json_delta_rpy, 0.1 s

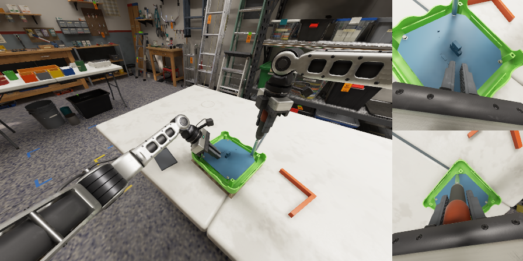R 481 -287 204, 0 0 -100, -100 0 0, 35. L 491 -138 59, -20 -72 -67, -96 26 0, 11. Base. Head -6 38. Camera 126 -9 482, 78 -8 -62, -10 -99 0

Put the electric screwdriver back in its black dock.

{"right": {"position": {"x": -0.1, "y": -0.3, "z": 3.5}, "grip": 0.00}}
